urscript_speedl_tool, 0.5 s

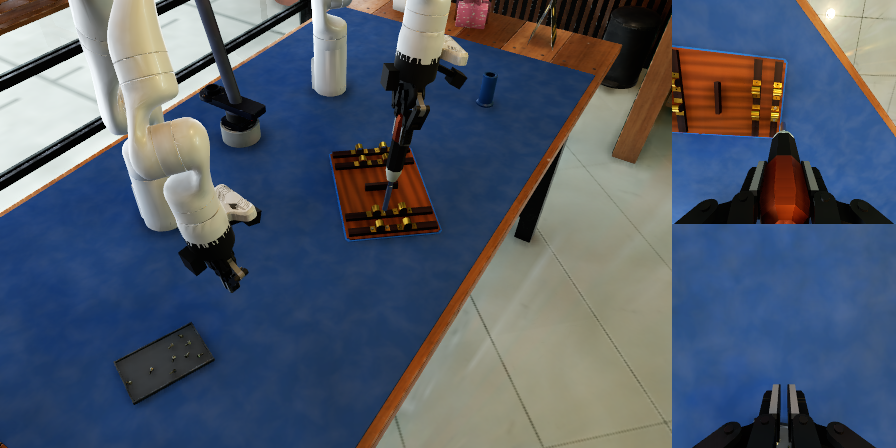R -188 753 638, 11 99 10, 72 -1 -69, 6. L 124 589 860, -10 99 -10, 23 -8 -97, 30. Camera 1617, 0 70 72, 100 0 0

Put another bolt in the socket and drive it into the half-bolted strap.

speedl(in_tool([-0.191, -0.036, 0.035, 0.01, -0.18, -0.07]), a=5) # right
rq_move(231) # right
speedl(in_tool([0.032, -0.003, 0.055, 0.15, 0.19, 0.79]), a=5) # left
rq_move(254) # left
